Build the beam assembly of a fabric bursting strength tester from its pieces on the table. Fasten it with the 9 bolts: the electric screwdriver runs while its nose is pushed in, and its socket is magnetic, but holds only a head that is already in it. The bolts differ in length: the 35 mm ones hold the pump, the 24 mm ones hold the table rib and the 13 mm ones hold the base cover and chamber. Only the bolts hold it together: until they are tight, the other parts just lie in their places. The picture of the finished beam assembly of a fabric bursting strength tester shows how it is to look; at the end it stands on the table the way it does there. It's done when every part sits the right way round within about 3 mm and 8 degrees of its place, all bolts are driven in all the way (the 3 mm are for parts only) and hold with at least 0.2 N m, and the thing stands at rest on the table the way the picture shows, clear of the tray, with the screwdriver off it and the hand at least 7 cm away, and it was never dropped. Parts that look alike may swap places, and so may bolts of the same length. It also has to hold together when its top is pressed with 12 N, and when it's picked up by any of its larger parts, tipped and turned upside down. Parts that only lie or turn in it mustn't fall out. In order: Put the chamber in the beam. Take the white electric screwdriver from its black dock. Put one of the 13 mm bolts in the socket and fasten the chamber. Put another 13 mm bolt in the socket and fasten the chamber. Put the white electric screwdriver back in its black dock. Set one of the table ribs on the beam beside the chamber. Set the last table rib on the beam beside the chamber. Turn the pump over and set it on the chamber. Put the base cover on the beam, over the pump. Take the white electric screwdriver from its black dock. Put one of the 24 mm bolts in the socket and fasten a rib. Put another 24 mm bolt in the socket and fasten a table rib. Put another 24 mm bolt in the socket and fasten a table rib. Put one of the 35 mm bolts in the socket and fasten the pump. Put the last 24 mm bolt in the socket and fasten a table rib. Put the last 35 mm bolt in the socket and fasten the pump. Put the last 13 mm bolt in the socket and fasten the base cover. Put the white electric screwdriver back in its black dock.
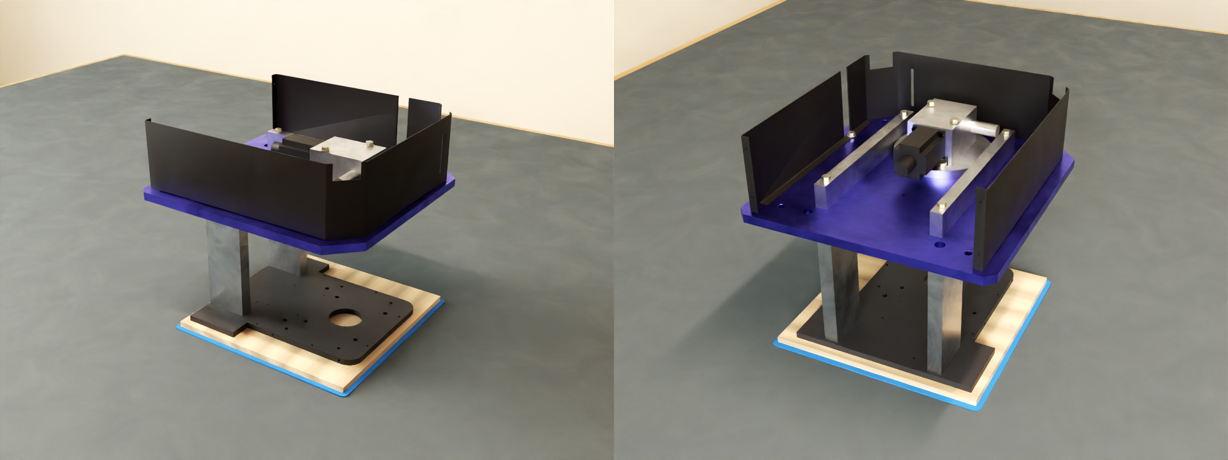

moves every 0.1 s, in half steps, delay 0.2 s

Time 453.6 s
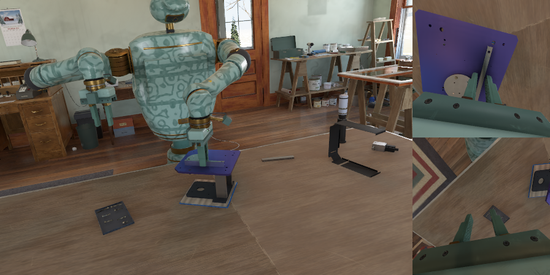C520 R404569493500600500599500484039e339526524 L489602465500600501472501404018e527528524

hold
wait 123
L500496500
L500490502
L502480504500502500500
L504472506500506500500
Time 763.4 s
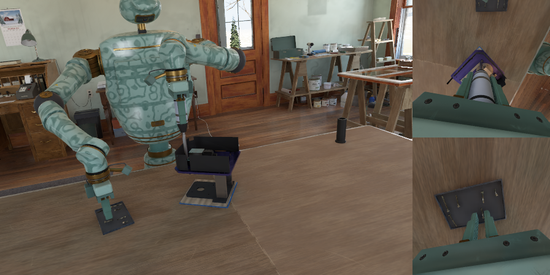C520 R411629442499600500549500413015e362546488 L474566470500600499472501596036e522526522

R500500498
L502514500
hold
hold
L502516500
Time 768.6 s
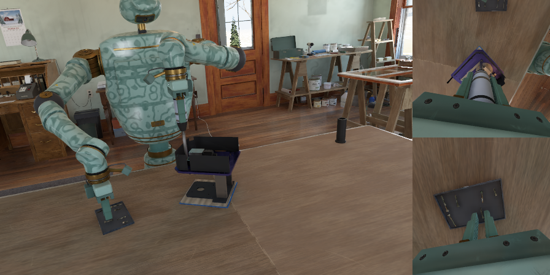C520 R411629442499600500549500413015e363546488 L474565470501600499472501596036e522525522

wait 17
L500498502
hold
L500496502
L502496500
hold
L500498502
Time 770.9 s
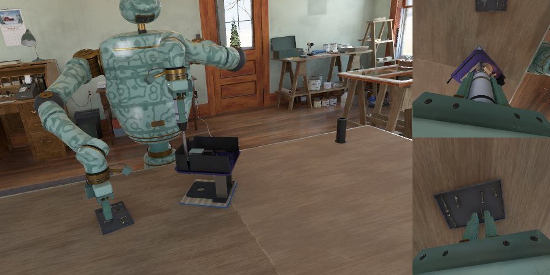C520 R411629442499600500549501413015e363546488 L474564470500600499472501596036e522525522

L498500502
hold
hold
hold
hold
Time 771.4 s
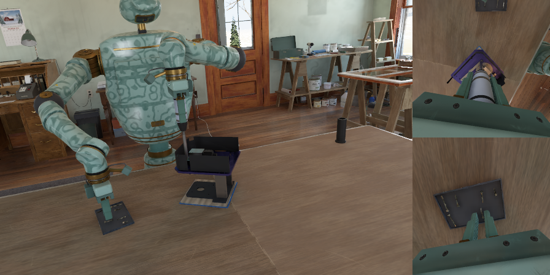C520 R411629442499600500549500413015e363546488 L474565470500600499472501596036e522525522

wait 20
L500498502
L500496500
hold
L500496500
L502496500
L502498500
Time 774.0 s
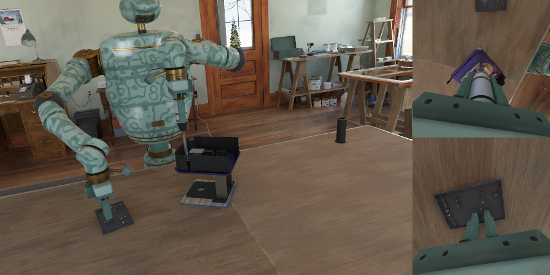C520 R411629442499600500549501413015e363546488 L474565470500600500472500596036e522525522

hold
hold
hold
hold
hold
hold
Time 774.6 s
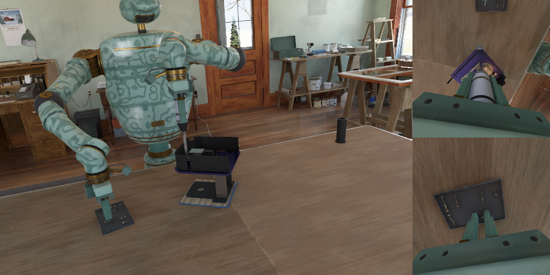C520 R411629442499600500549501413015e363546488 L474565470500600500472500596036e522525522

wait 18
L500498502
L498500502
L498504500
L500508500
L500510500
L500510500
L500510502
hold
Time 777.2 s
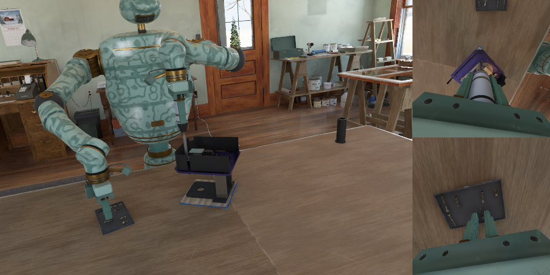C520 R411629442499600500549500413015e363546488 L474565469500600500472500596036e522526522

hold
hold
L500508500
L500510500
hold
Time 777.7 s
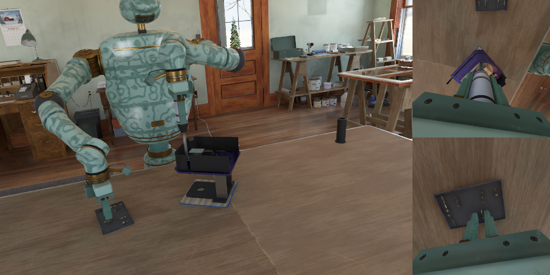C520 R411629442499600500549500413015e363546488 L474566470500600499472501596036e522526522

hold
hold
hold
hold
hold
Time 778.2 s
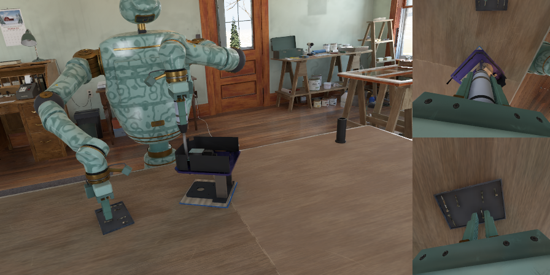C520 R411629442499600500549500413015e363546488 L474566470500600500472501596036e522526522

hold
L502508502
L502510502
hold
hold
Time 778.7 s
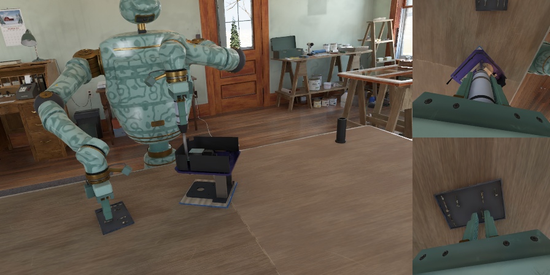C520 R411629442499600500549500413015e363546488 L474566470500600499472501596036e523526522

hold
hold
hold
hold
hold
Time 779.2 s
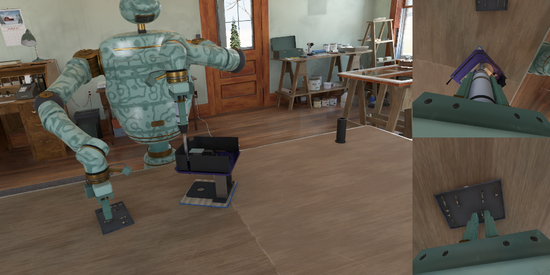C520 R411629442499600500549500413015e363546488 L474566470500600499472501596036e523527522

hold
hold
hold
L500508500
hold
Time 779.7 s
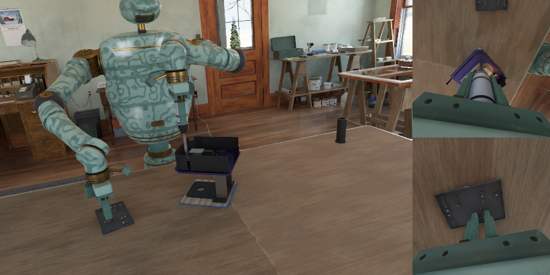C520 R411629442499600500549500413015e363546488 L474566470500600499472501596036e523527522

hold
hold
L500508502
hold
L500508500
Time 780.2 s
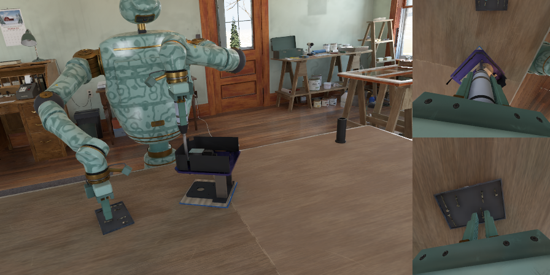C520 R411629442499600500549500413015e363546488 L474567470500600499472501596036e522527522

hold
hold
hold
L500508500
hold
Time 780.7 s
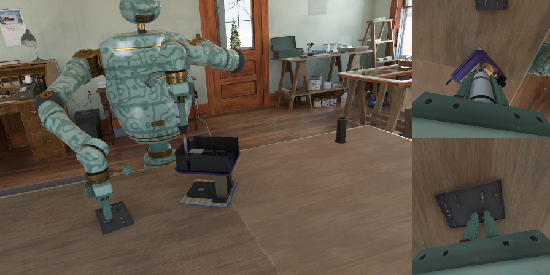C520 R411629442499600500549500413015e363546488 L474567470500600500472500596036e522527522

L500508502
hold
L500508502
hold
L502508500
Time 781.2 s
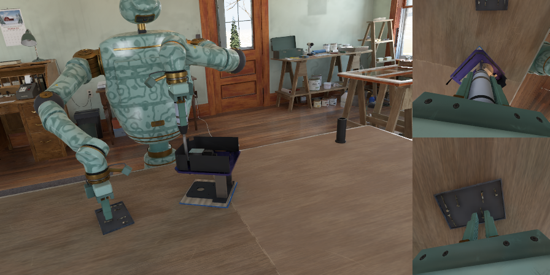C520 R411629442499600500549500413015e363546488 L474567470500600499472501596036e522527522

hold
hold
hold
hold
hold
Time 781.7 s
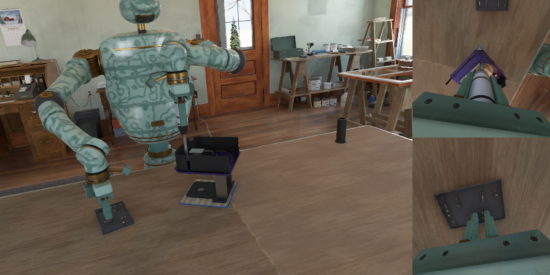C520 R411629442499600500549500413015e363546488 L474567470500600499472500596036e522527522

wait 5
L500504502
L500500502
L500492502
L500480502
L498466502
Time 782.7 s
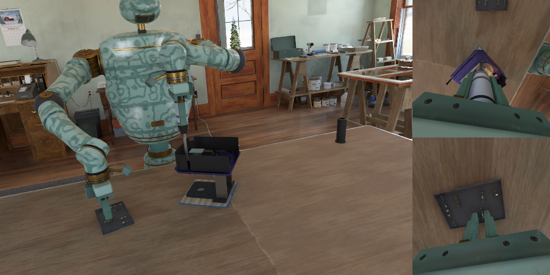C520 R411629442499600500549501413015e363546488 L474566470500600499472501596036e523526522

L498452502
L498452502
L500460500
L500474500
L500486500
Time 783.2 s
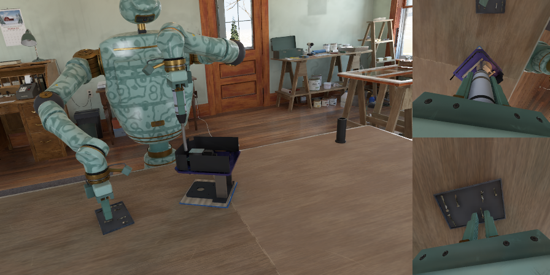C520 R411629442499600500549500413015e363546488 L474556470500600499472501596036e522518522

hold
hold
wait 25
R500500502500500500495
R502506500
R502510500
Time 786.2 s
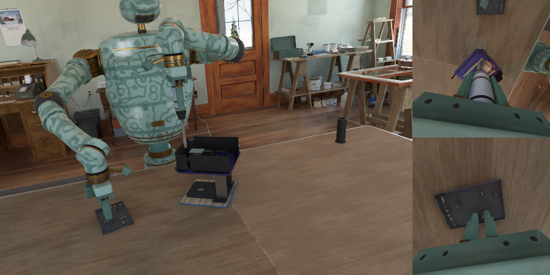C520 R411630442499600500549501413015e363546488 L474555469500600499472501596036e522517522

R500512502500500500505
R500512502
R500510500
R502506500
R500504502
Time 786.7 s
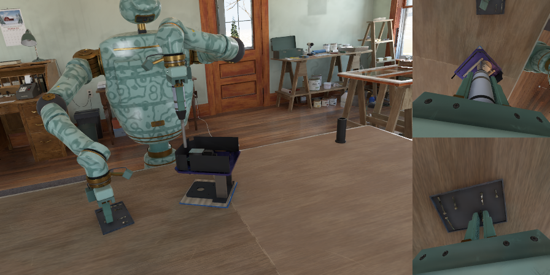C520 R411633442499600501549501413010e364548489 L474555469500600499472501596036e522517522

hold
hold
hold
R500498500500502500497
hold
hold
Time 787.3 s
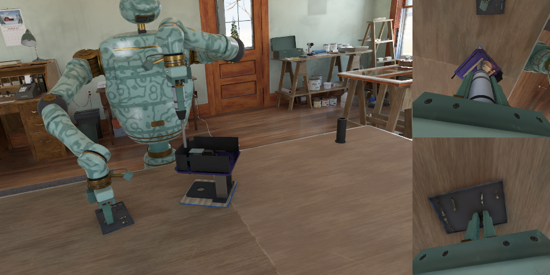C520 R411633442499600500549501413004e365548489 L474555469500600499472501596036e522517522

hold
R498500500
R494500498
R494498498
hold
hold
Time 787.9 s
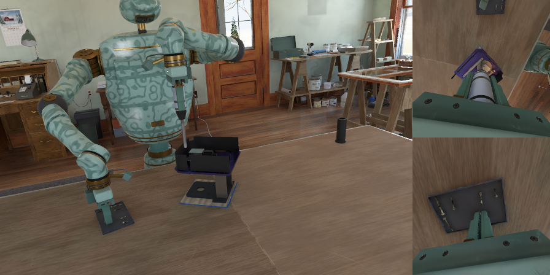C520 R411633441499600501548501413004e365548489 L474555469500600499472501596036e522517522

R500500502498498500495
hold
R498500502500500500500
hold
hold
